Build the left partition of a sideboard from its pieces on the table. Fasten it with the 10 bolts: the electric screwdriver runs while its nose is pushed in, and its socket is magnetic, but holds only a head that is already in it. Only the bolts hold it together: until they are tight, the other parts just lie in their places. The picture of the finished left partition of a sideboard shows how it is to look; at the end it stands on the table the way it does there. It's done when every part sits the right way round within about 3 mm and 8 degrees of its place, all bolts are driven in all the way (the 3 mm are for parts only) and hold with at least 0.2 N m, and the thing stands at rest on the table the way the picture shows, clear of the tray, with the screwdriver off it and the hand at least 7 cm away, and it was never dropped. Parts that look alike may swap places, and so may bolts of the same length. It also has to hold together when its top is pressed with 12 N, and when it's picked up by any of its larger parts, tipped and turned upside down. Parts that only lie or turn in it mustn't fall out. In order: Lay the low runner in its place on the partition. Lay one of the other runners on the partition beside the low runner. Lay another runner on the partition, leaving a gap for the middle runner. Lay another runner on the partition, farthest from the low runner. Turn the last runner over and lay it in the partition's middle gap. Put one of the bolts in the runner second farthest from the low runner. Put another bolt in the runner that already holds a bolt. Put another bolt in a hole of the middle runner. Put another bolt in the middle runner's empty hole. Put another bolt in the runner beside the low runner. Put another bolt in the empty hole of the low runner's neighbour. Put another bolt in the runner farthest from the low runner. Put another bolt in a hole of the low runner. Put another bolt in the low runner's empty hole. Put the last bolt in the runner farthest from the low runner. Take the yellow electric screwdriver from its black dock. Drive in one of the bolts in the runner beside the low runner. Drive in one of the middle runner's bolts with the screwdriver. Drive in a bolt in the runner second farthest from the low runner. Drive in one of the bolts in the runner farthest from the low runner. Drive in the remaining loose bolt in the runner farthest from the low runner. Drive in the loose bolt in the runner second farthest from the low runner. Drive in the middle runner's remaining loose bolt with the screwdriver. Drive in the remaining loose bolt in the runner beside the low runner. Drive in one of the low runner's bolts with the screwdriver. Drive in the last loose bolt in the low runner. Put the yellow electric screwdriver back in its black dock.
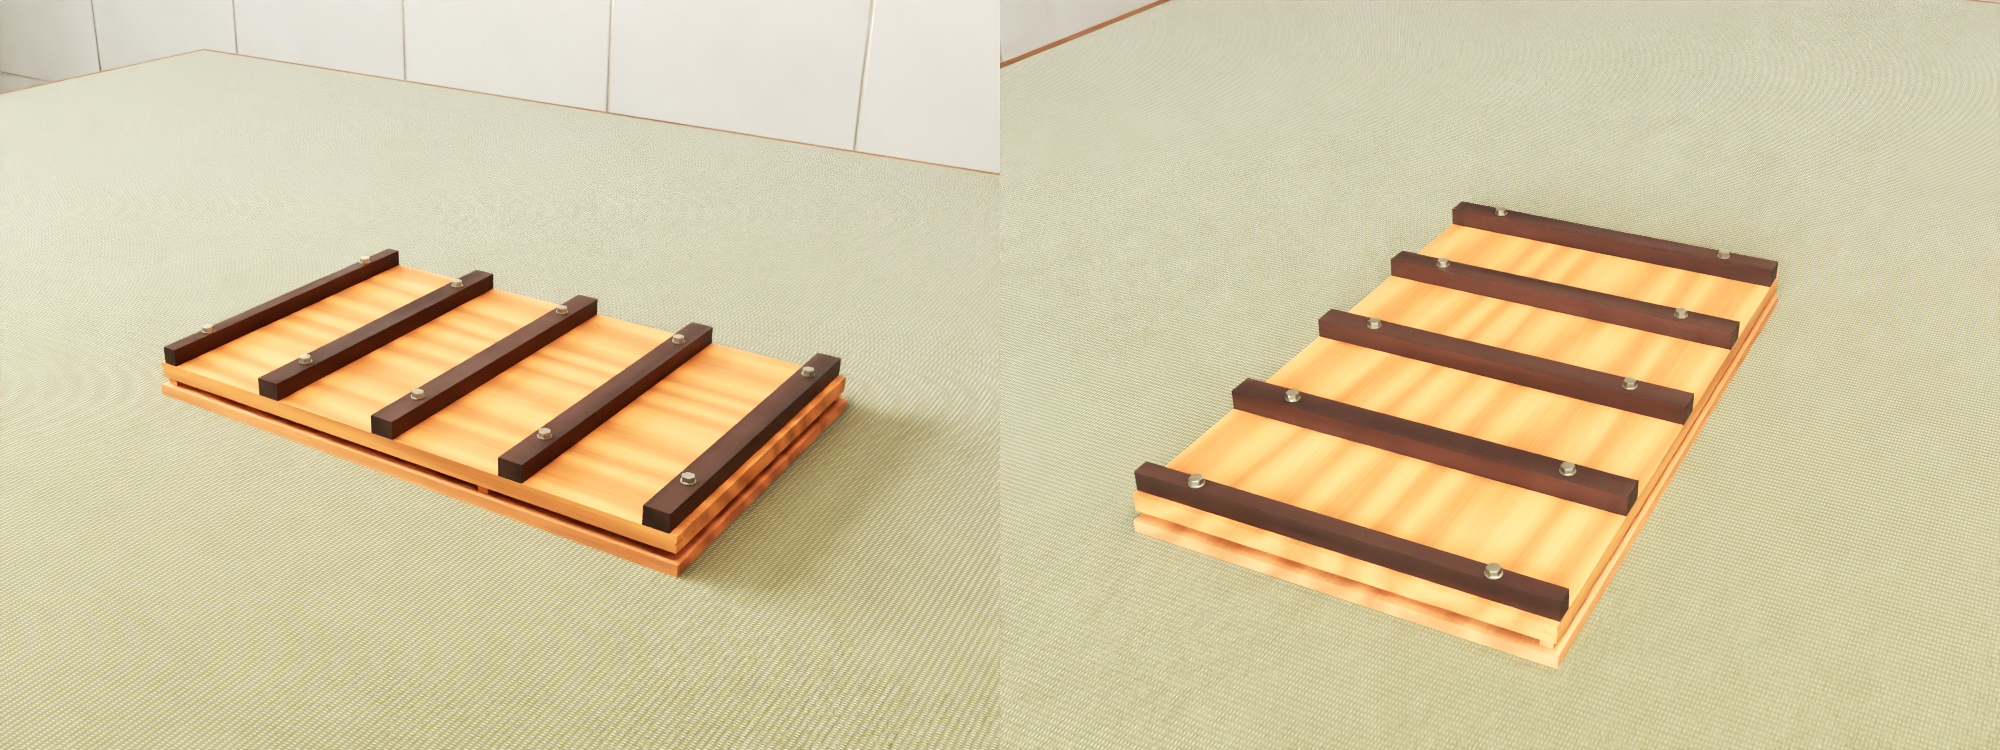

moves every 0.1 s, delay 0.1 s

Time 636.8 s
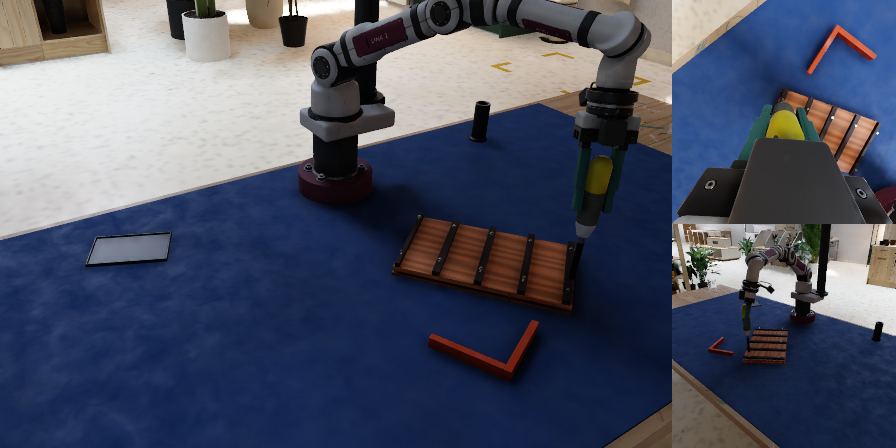C531 R601612449498598479401500513033

hold
hold
hold
hold
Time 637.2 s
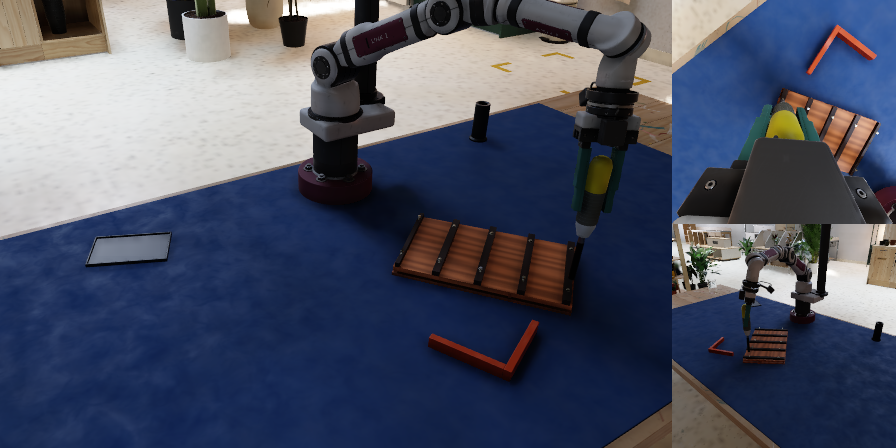C531 R601612449498598479401500513033

hold
hold
hold
hold
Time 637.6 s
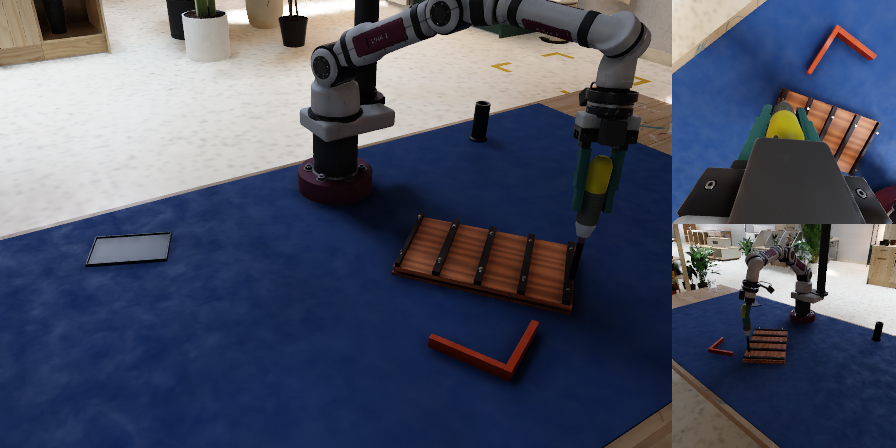C531 R601612449498598479401500513033

hold
hold
R498499501
R495499501500501500500
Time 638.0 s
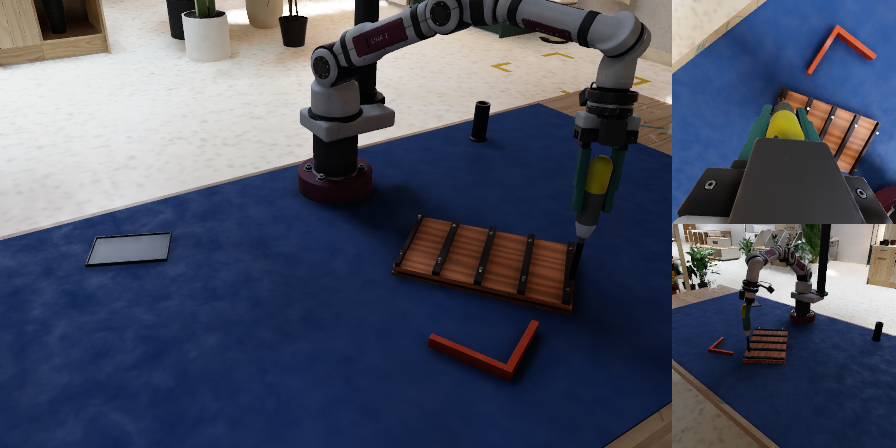C531 R601612449498598479401500513033

R489499503501505500500
R481499506501512500500
R474498508500518500500
R471498509500521500500
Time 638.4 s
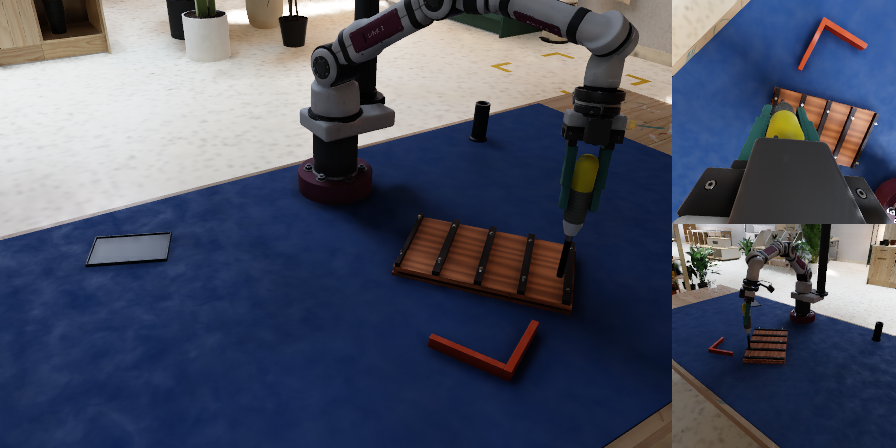C531 R595612451496598480403501525033

R474499509501519500500
R479499508501514500500
R485499506501509500500
R491499504
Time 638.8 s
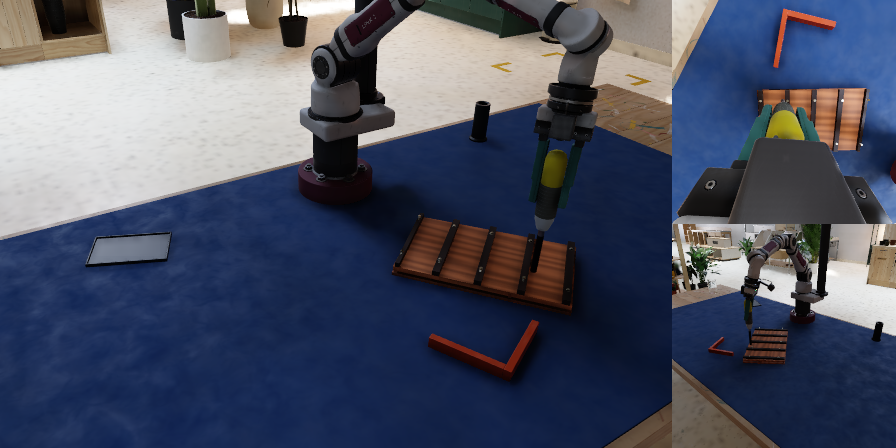C531 R584612454492598482412501548033

R496500502500501501500
hold
hold
hold
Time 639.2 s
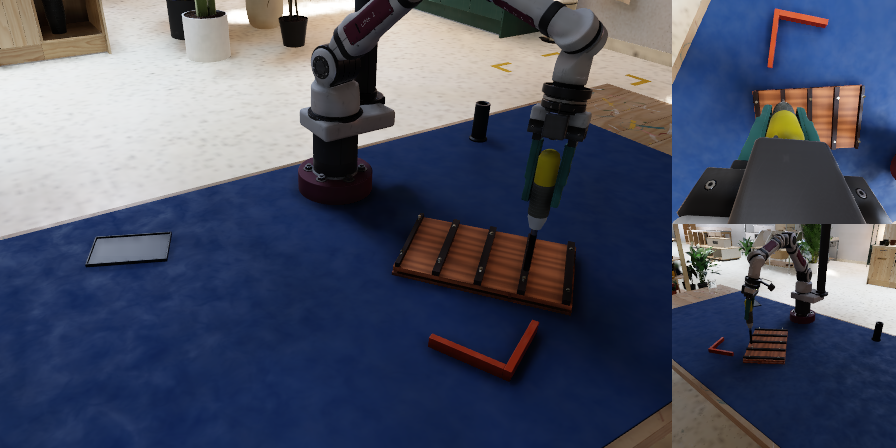C531 R583612455490598482413501550033

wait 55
R500500500
R500502501
R500503502
R500503502
R499503501
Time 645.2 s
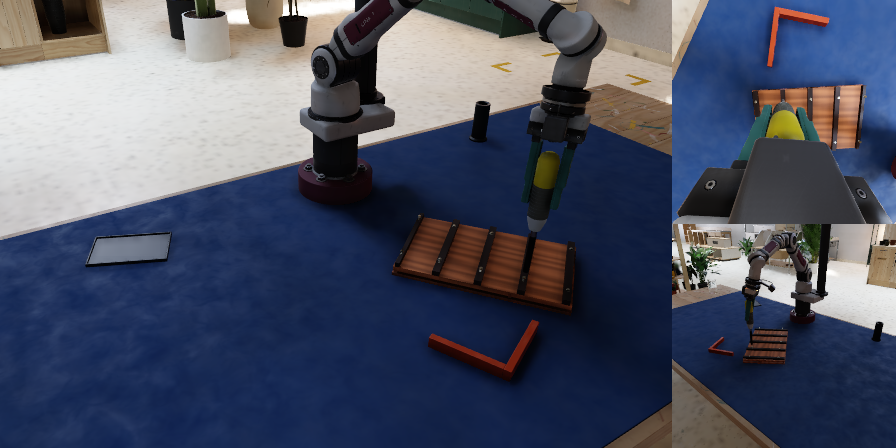C531 R583613455490598482413501550033

R500503500
R500503500
R500503500
R500504500
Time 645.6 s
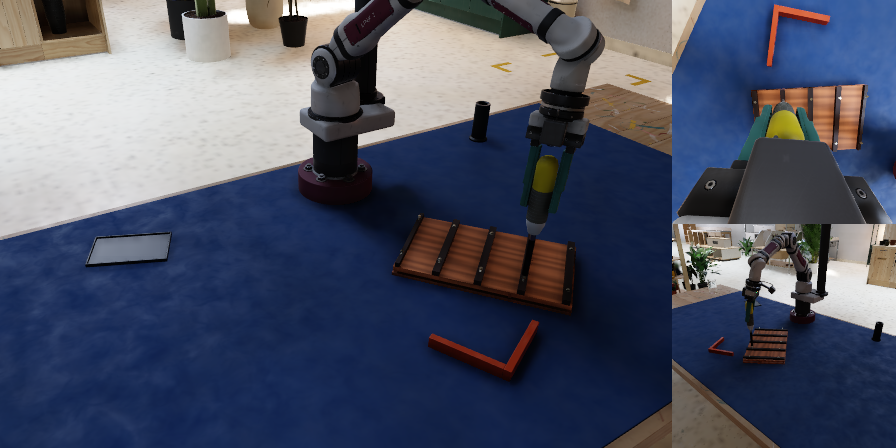C531 R583615455490598482413501550033

R500505500
R500504500
R500504500
R500503500
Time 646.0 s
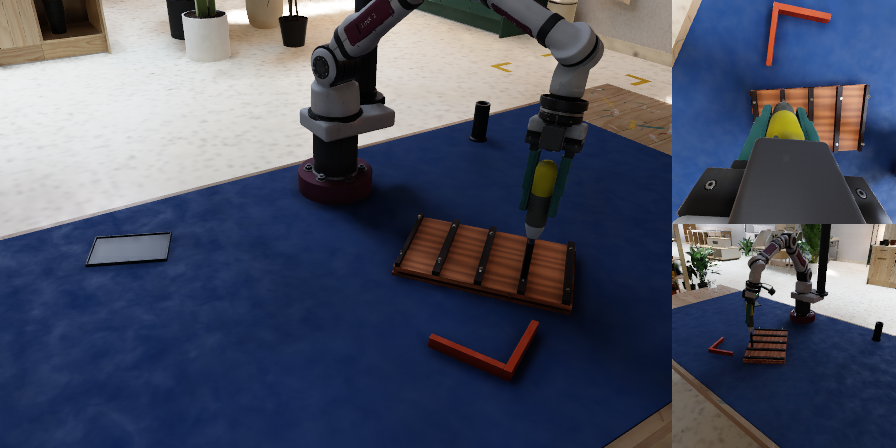C531 R583617455490598482413500550033

R500503500
R500503500
R500504500
hold
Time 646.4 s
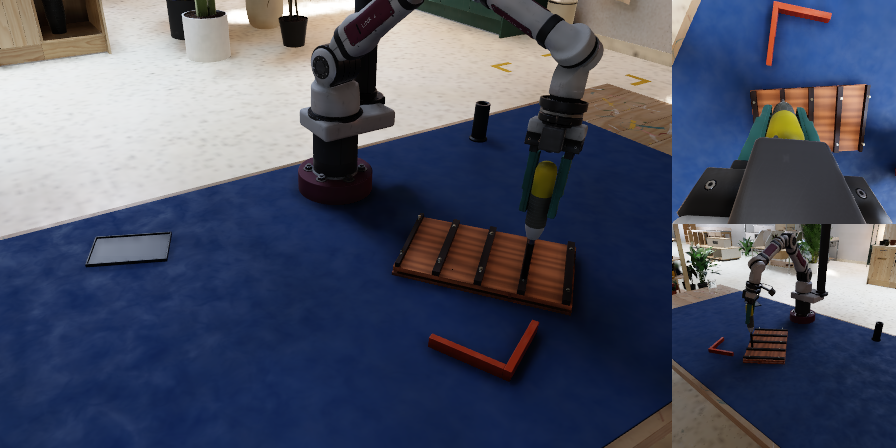C531 R583617456490598482413500550033

R500504500
hold
R499504500
R500504499
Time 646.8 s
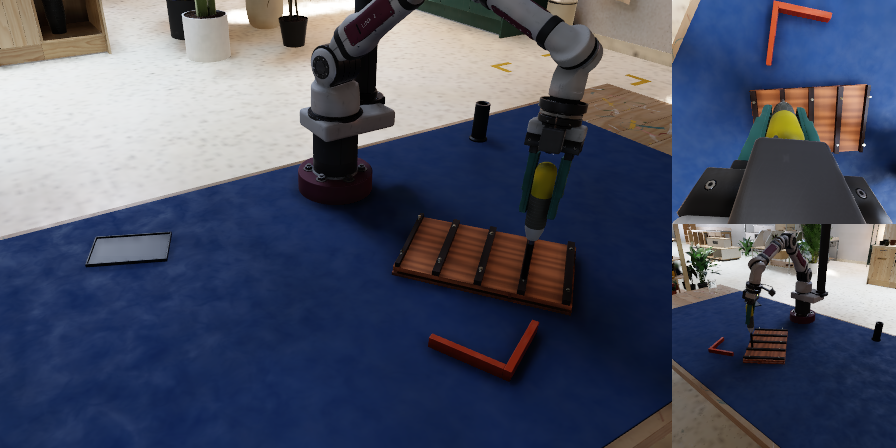C531 R583618456490598482413500550033

R500504499
R500505500
hold
hold
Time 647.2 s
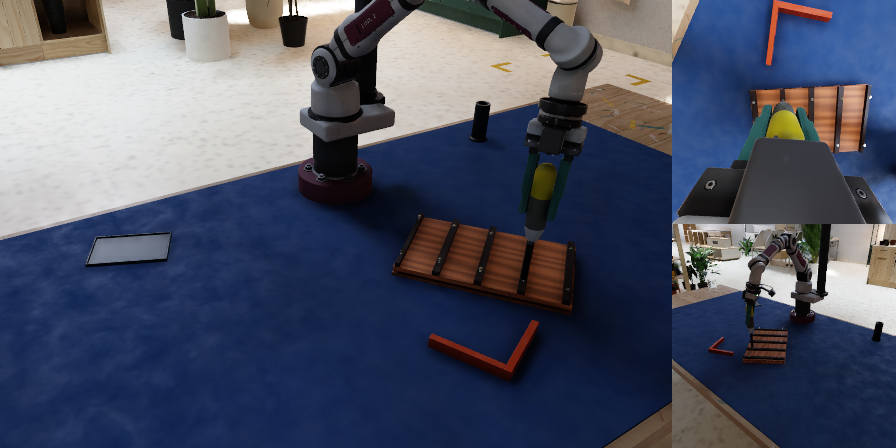C531 R583618456490598482413500550033

hold
hold
hold
R500505499
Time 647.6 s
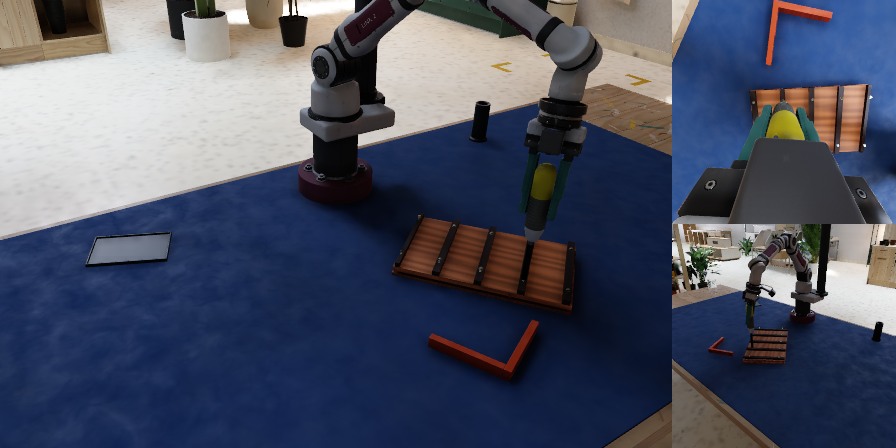C531 R583618456490598482413500550033

hold
hold
R499504500
hold
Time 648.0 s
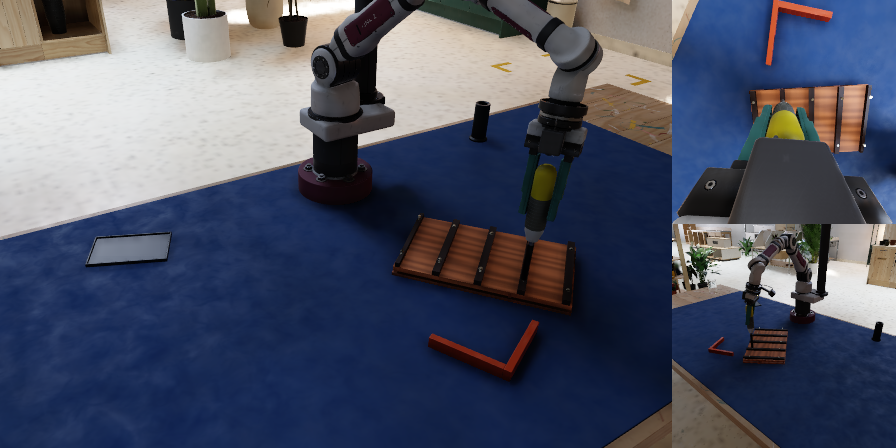C531 R583618456490598483413500550033

R500504500
R500505500
hold
hold
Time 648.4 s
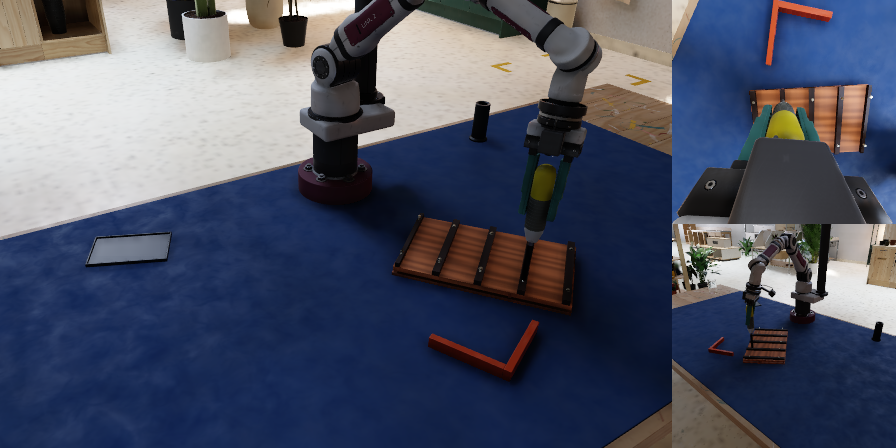C531 R583618456490598482413501550033

hold
hold
hold
hold
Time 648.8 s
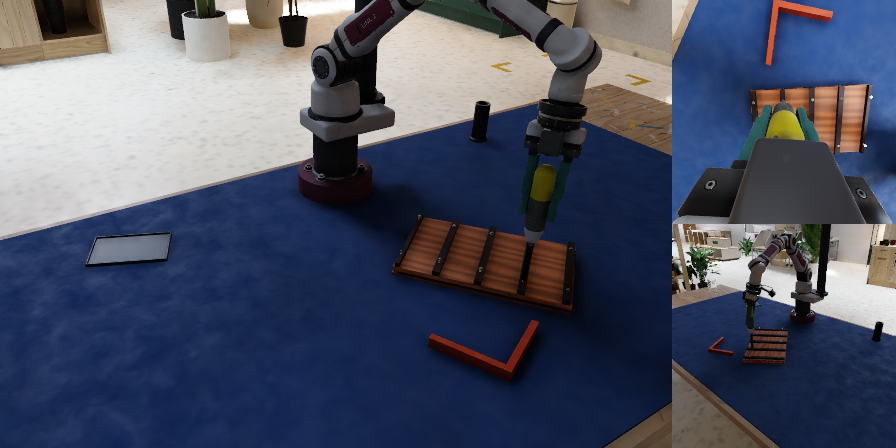C531 R583619456491598482413501550033

hold
hold
R500504499
hold
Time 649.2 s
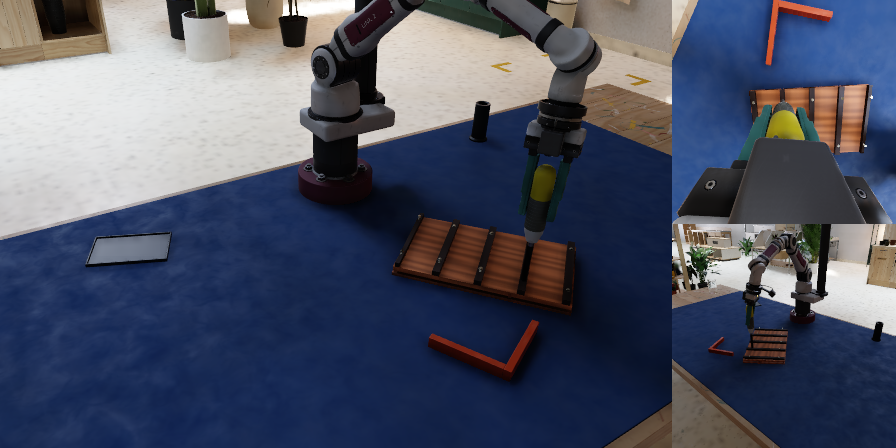C531 R583619456490598482413500550033

R500504500
hold
R500504500
hold
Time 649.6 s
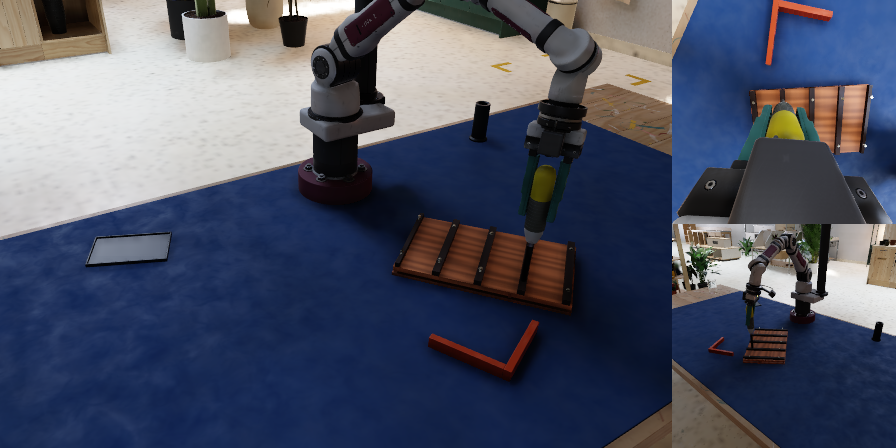C531 R583619456490598482413500550033

hold
R499504499
hold
R500504500
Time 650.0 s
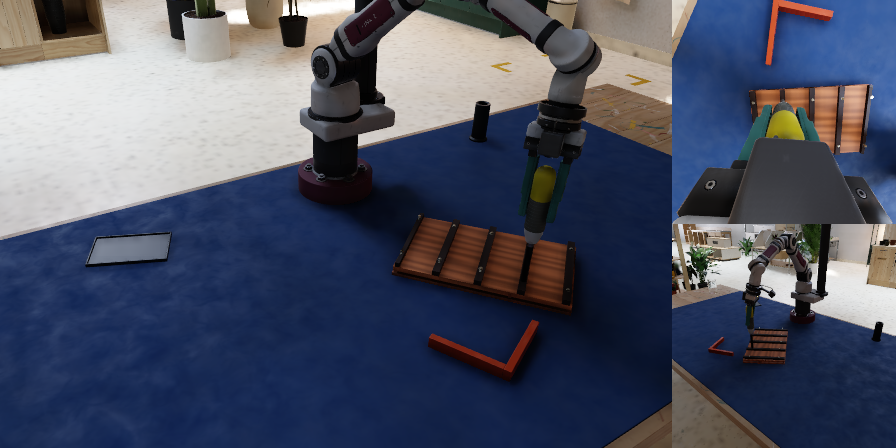C531 R583619455491598483413500550033

R500504500
hold
hold
hold
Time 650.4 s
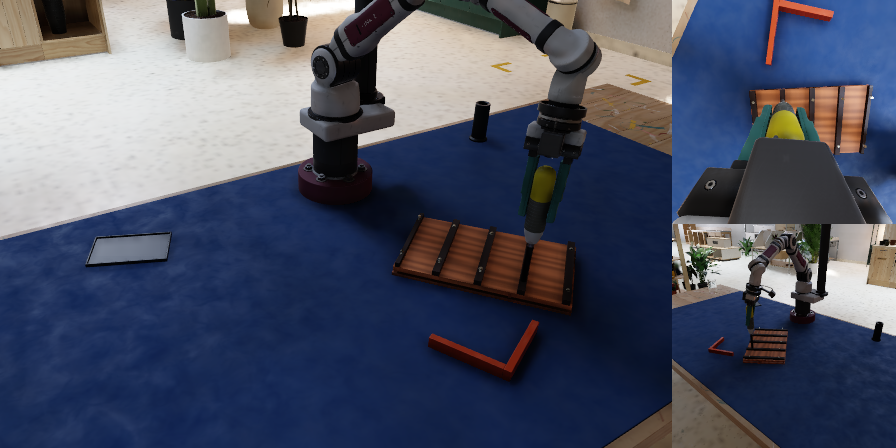C531 R583619456491598482413500549033

hold
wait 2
R500503499500499500500
R500502499500497500500
R500491500499496500500
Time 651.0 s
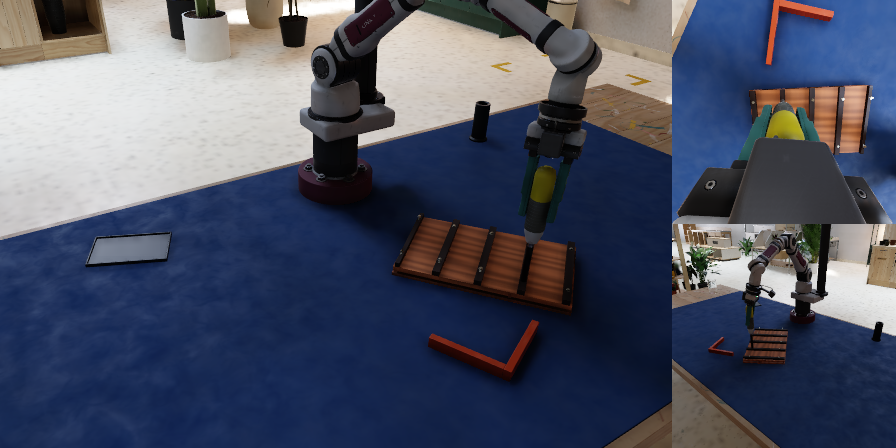C531 R583619455491598483413500549033

R500475500
R500475500
hold
hold
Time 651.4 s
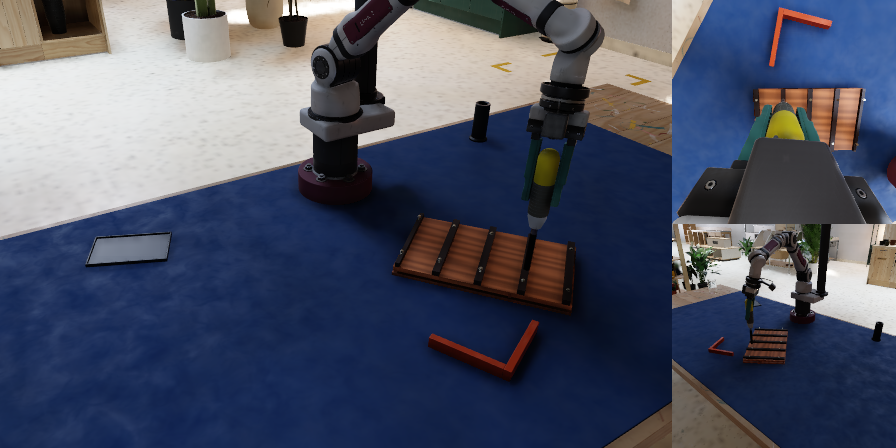C531 R583611456491598482411501546033

R500500500
hold
hold
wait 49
R497499501500501500500
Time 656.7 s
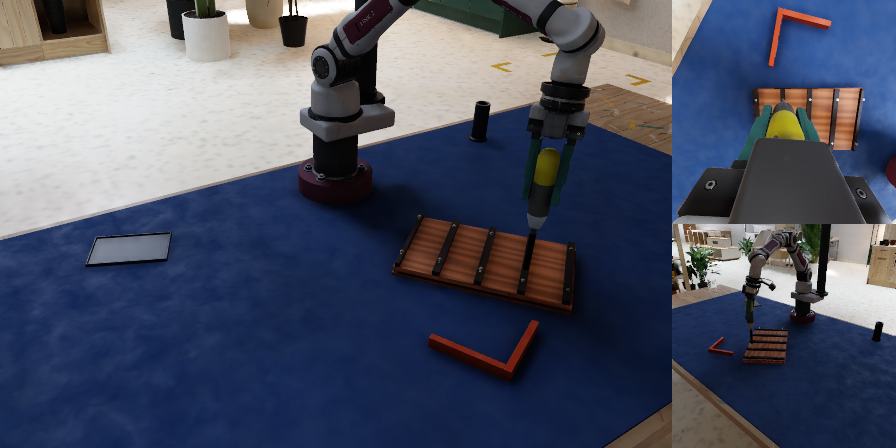C531 R583612456491598482411501546033

R492499503500502500500
R482499507500505500500
R471499511500511500500
R467499512501513500500
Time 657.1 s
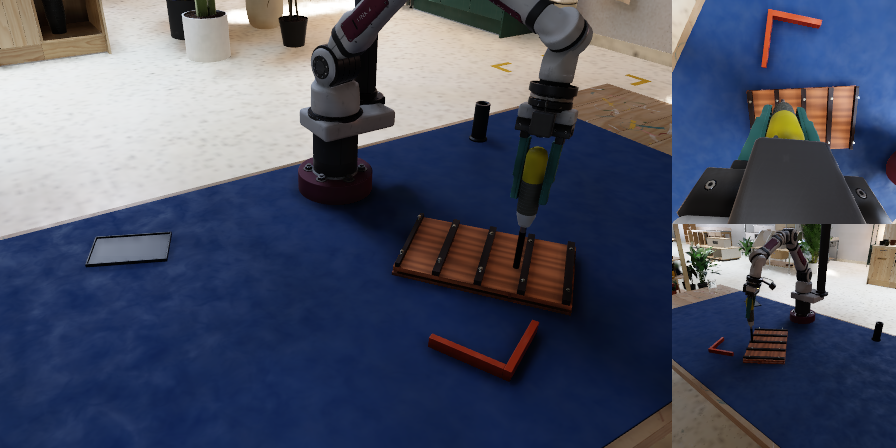C531 R577612457491598482414501551033

R470499511501512500500
R478499508501508501500
R487499505500504501500
R493500503
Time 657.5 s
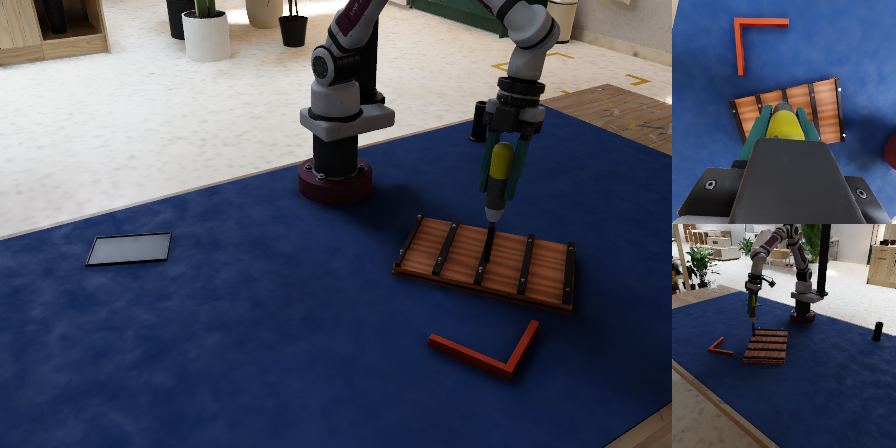C531 R566612461488598484422501563033

hold
R500499500
hold
hold
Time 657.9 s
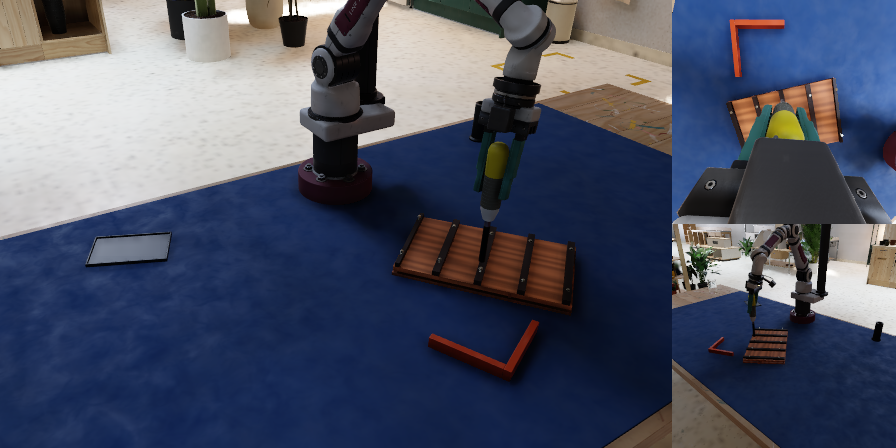C531 R565612462488598484423501564033

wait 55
R500501501
R501504502
R501505502
R500505501
R500505500
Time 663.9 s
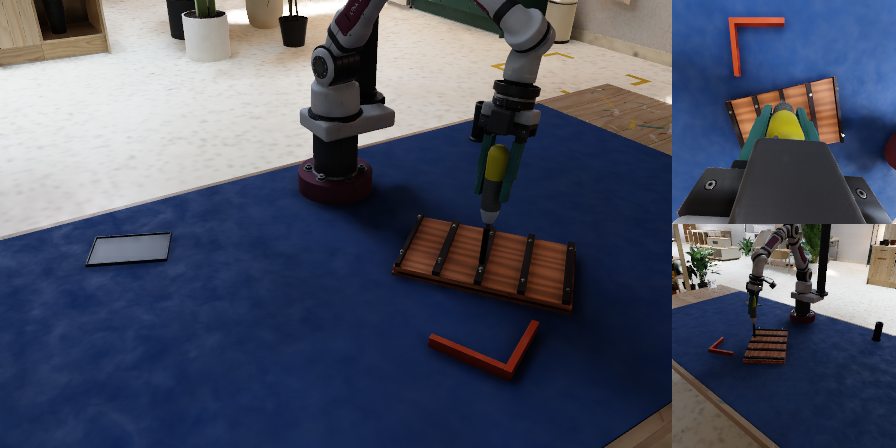C531 R565614462488598483423501564033

R500505499
R500505500
R500505500
R500505501
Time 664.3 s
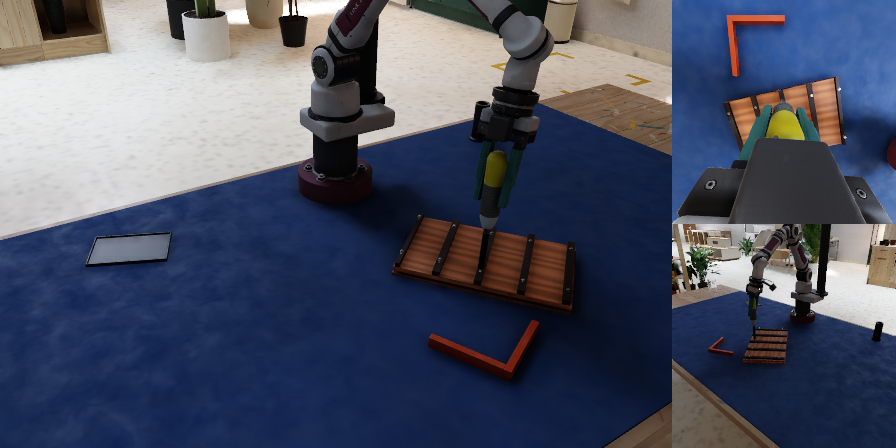C531 R565616462488598484423501564033

R500505500
hold
hold
hold
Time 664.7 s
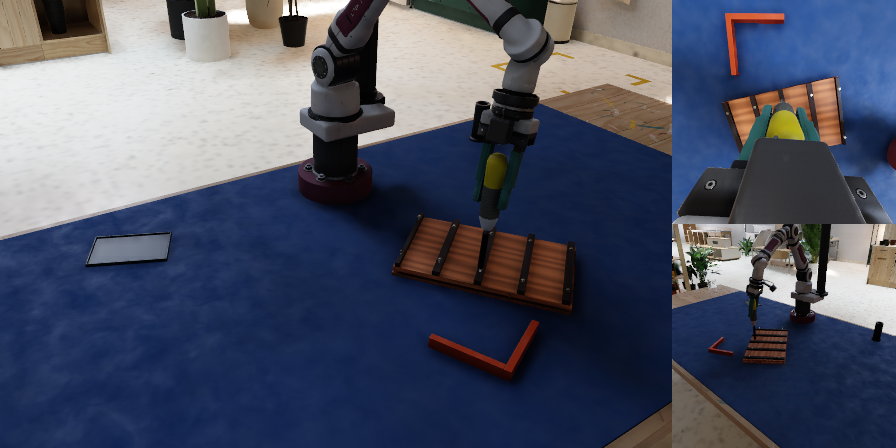C531 R565617463488598484423501563033

R500503500
R500503500
hold
hold
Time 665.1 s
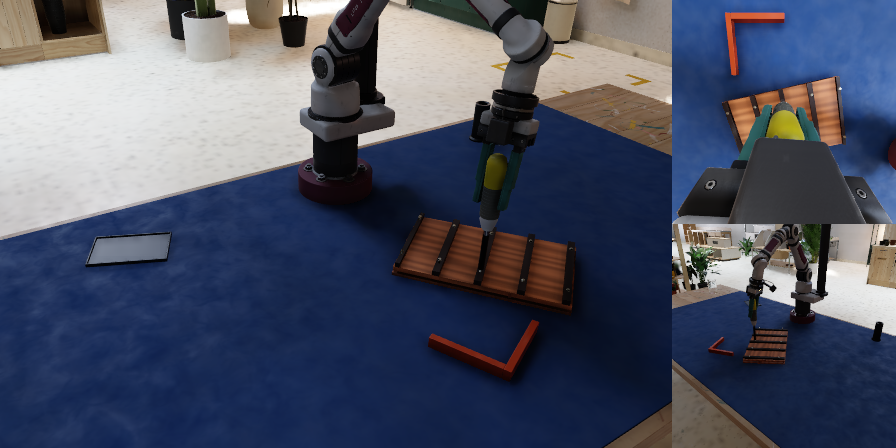C531 R565617463488598484423501564033

R500503500
hold
R500504500500500500500
hold
